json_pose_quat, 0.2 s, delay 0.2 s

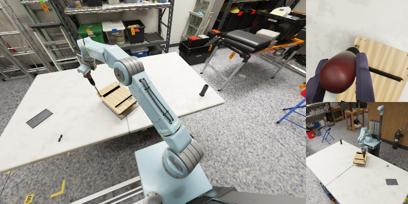R 705 369 291, 26 40 -88, 85 -52 1, 34. Base. Camera 11 159 704, 59 -21 -78, -34 -94 0
{"arm": {"position": [0.705, 0.369, 0.291], "rotation": [0.114, -0.845, -0.474, -0.218], "gripper": 0.034}, "base": [0.000, 0.000, 0.000]}

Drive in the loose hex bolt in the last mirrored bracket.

{"arm": {"position": [0.705, 0.368, 0.293], "rotation": [0.114, -0.845, -0.476, -0.215], "gripper": 0.026}}
